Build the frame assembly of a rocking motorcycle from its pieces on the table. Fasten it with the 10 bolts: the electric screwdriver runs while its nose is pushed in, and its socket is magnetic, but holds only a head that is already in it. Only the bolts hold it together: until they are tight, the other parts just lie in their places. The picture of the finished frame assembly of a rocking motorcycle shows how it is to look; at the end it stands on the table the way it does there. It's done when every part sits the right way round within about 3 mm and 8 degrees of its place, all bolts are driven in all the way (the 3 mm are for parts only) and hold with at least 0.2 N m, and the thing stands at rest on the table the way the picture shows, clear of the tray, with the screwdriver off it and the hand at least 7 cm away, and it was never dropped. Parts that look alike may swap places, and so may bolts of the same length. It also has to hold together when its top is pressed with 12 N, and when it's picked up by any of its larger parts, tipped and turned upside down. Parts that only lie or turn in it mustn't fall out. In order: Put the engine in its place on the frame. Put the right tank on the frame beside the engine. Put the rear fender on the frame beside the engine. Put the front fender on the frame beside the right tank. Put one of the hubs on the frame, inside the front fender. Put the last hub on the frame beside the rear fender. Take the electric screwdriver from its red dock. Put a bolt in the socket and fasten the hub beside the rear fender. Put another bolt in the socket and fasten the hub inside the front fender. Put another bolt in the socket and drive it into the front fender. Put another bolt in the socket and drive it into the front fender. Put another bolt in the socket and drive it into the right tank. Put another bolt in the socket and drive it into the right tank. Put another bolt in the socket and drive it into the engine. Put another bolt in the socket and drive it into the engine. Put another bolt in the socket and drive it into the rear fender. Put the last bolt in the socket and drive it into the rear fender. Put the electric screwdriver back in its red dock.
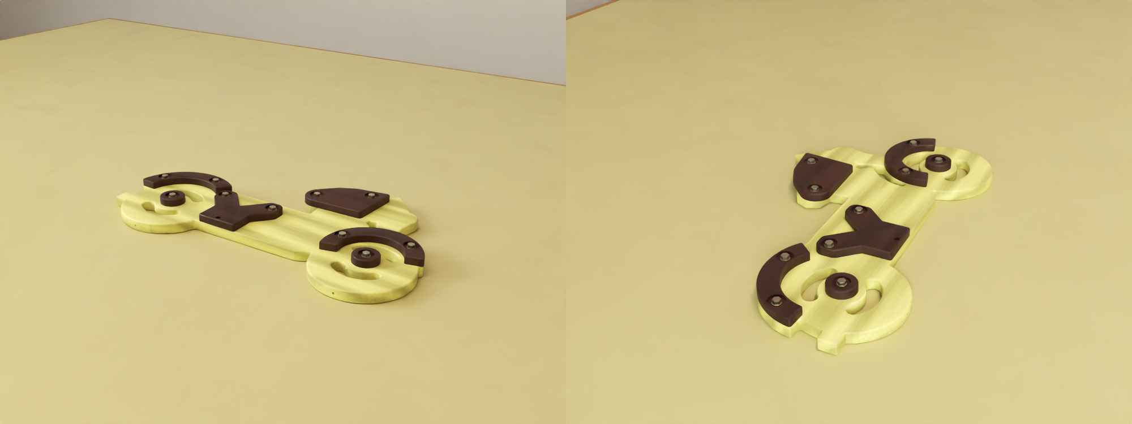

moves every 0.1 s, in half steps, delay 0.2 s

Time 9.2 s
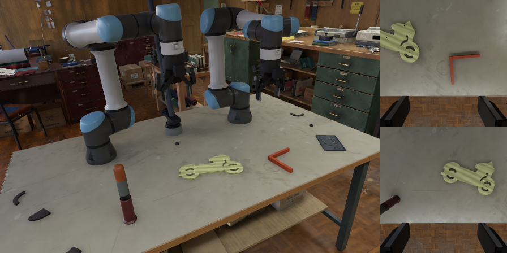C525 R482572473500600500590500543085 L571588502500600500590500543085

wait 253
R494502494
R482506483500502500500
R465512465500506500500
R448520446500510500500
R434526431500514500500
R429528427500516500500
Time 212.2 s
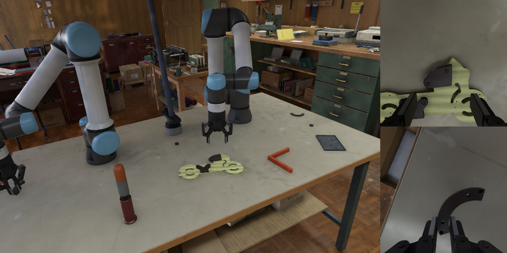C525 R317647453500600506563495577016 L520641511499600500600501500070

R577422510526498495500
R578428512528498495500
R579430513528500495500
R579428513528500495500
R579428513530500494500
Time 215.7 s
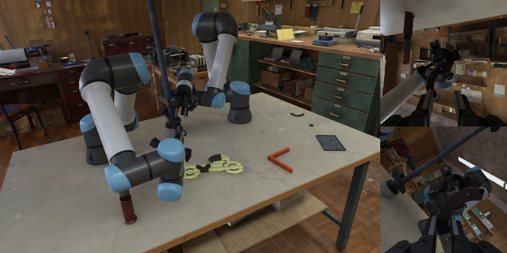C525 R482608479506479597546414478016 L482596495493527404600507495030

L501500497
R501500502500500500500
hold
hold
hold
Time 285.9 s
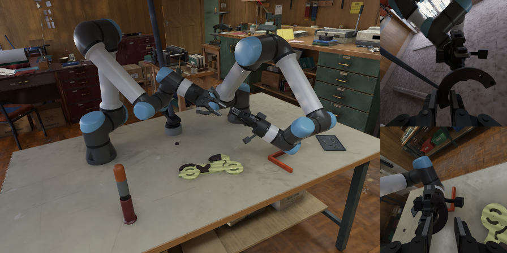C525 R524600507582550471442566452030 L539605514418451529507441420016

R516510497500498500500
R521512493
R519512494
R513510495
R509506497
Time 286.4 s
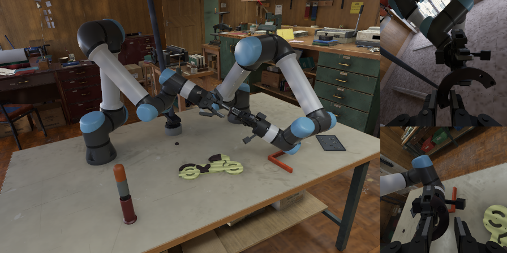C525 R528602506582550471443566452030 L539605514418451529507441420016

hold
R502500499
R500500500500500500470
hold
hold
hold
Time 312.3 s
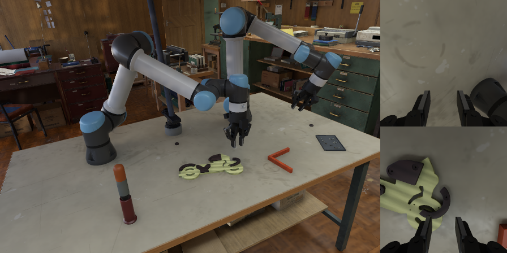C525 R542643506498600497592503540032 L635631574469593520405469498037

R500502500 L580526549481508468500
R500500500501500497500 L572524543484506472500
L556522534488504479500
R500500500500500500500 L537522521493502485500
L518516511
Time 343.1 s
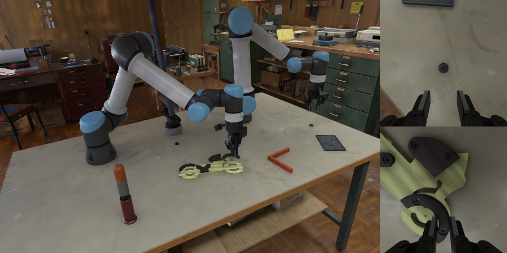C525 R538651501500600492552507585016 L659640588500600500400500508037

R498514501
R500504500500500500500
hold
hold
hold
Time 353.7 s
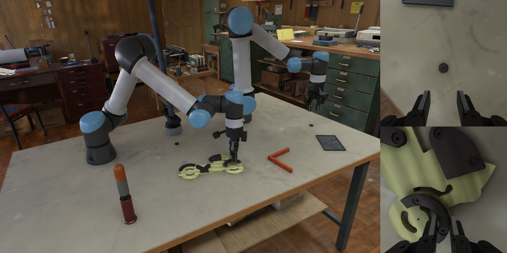C525 R538658501499600492529508595016 L659640588500600500400500508037

hold
hold
hold
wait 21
R500502500503500501515
R500502500501500502509
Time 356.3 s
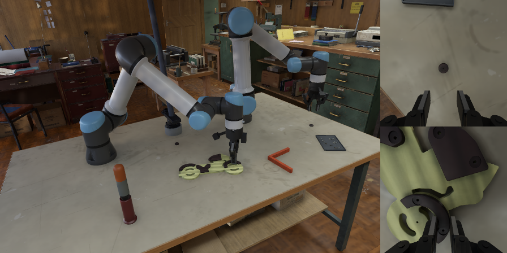C525 R538659501499600492529508595016 L659640588500600500400500508037

R500502500500500500500
hold
hold
hold
hold
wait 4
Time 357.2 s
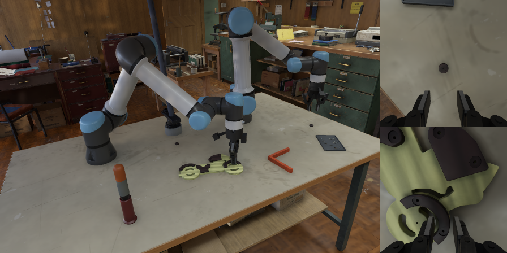C525 R538659501499600493529507595025 L659640588500600500400500508037

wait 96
R500496500 L499504498
R500484500 L499514496
R500468500 L499528492
R497446499 L499550485
R495432497 L498566482
R490436495 L500564487499500498500
R485448492 L500554494
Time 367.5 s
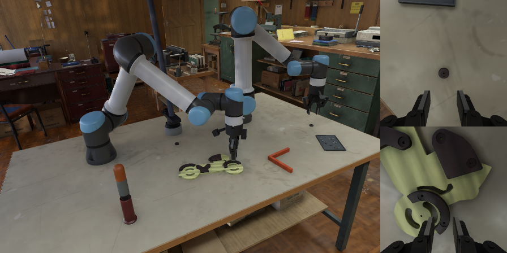C525 R537651501499600493529507595025 L659649586499600501400499508037

R487464492 L499538498
R492480494 L500524500
L500516500
L500514500
L500508500
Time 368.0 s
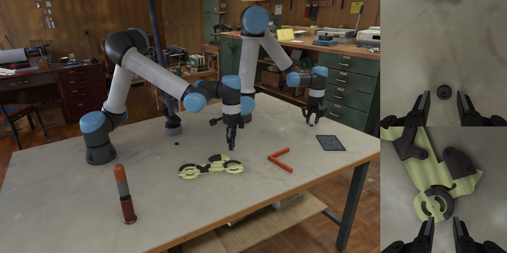C525 R534640500499600493529507595025 L659659585500600500400500508037

hold
L500500500
R498500501 L500500500500500500463
hold
hold
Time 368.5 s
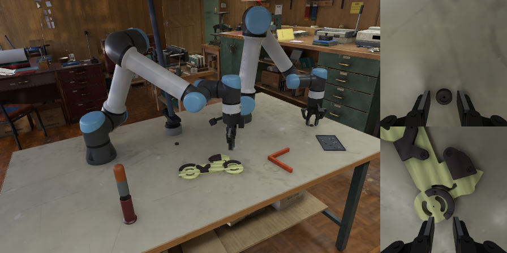C525 R534640500499600493529507595025 L659661585500600500400500508034

hold
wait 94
R495498504 L500492500
R484498514500502500500 L497474499
R466496531500504500500 L486456490500504500500
R445494548502506499500 L464446470500512500500
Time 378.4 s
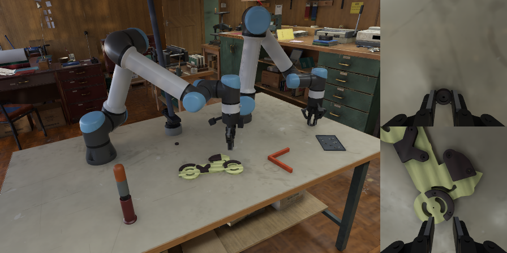C525 R532640501499600493529507595025 L659659585500600500400500508021

R428492560502508499511 L442448452500518500500
R421494565502510499500 L425462441501520502500
R419494567504512499500 L415480436501522502500
R418494568504514501500 L412488435501526502500
R418494568504514501500 L412492435498526501500
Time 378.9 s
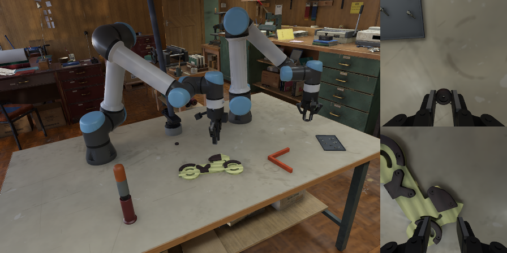C525 R516639515500600494536506593036 L646648574501600501402500521021

R419496566504514501500 L412498435499528503500
R419496566504512501500 L414500434499528503500
R419496567504512501500 L415500436498530501500
R419498567504512501500 L415498436498530501500
R421500565504512501500 L415498436499530503500
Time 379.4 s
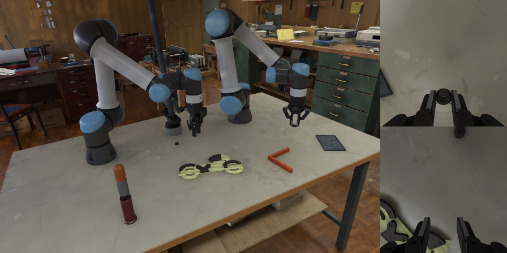C525 R492637535500600498548502587036 L619647555501600501412500548021

R426504561503510501500 L416498433499532503500
R434506554503508501500 L414498432498532501500
R451510542503506501500 L414500432498532501500
R467514528 L414498432499532503500
R484512514 L412500435499532503500
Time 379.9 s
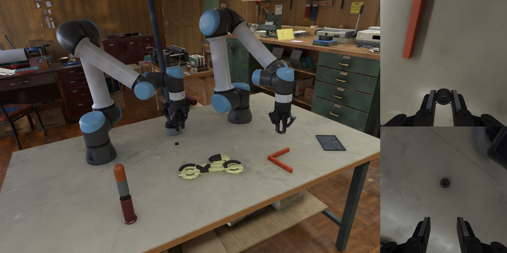C525 R474639550501600500556500583036 L596646537502600501430501571021

R493506504 L414498432497532503500
L414500432497532503500
L414500434499530503500
L414500434499530503500
R500500500500502500500 L416498433499530503500
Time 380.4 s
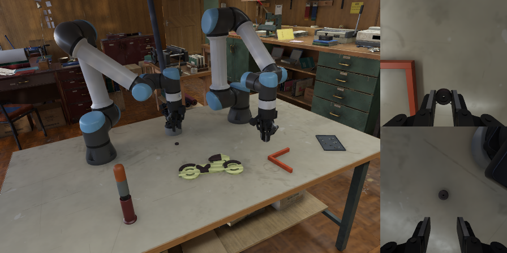C525 R472640552500600500556500583036 L575646521501600501451500587021

L416500433498528501500
L416504432498526501500
L416510432499524503500
L416516432499522503500
L424526437499520503500
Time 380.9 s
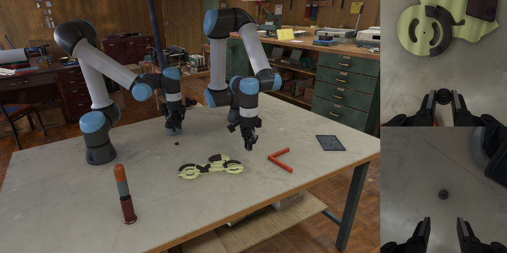C525 R472640552500600500557500582036 L549646502501600501477500597021

L440540453499516503500
L460546469499512503500
L483538487
L497524497498502501500
L502510499
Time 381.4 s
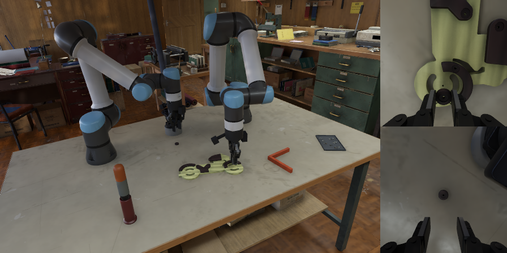C525 R472640552500600500557500582036 L535655492501600501490499599021

hold
hold
L499500498
hold
L500500500
hold
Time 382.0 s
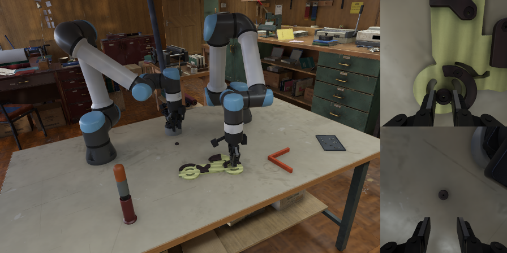C525 R472640552500600500557500582036 L536657491501600500490500599021

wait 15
L500502500
L500504500
L498506501
L499508503498500501500
L501508502
L500508500
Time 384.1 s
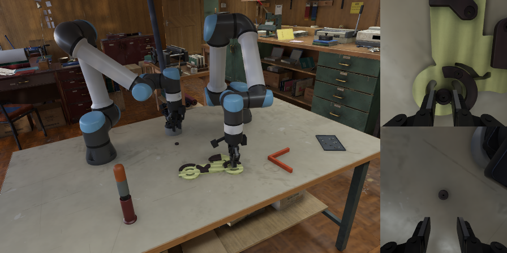C525 R472640552500600500557500582036 L535658492500600500490500599021

hold
hold
hold
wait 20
L500500500500500500515
L500500500500500500509
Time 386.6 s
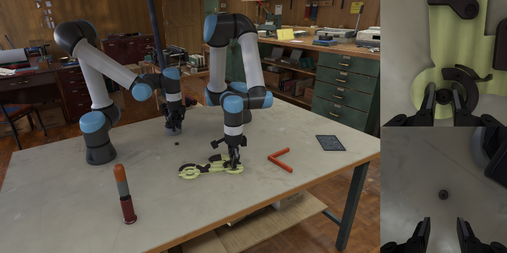C525 R472640552500600500557500582036 L535659492500600499490501599021

hold
hold
hold
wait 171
R496500495500494500500 L500494500
R488500483500482500500 L500482500
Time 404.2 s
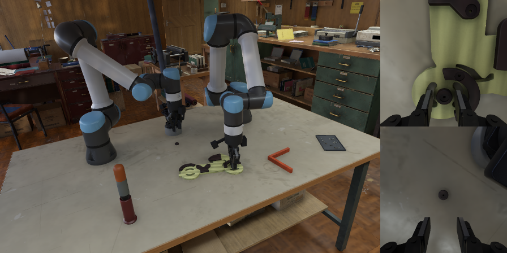C525 R472640552500600500557500582036 L535659492500600499490501599030

R475502469500462500500 L503462501
R464506457500440500500 L503440503
R467516465500422500500 L508432504
R482528489498414501500 L512438504
R499538517498410501500 L513454506
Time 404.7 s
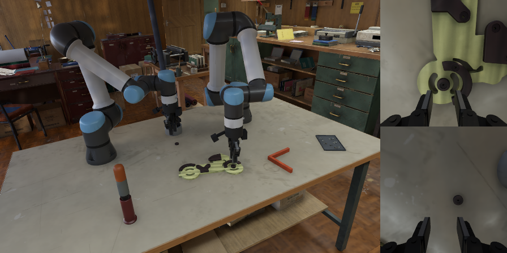C525 R465642544501600501516499599036 L536647492500600499490501599030

R514540540499410503500 L510470505
R520544546499416503500 L508484504
R520552540500430500500 L505496503
R513552527502452499500
R506540513501478497500 L500500500
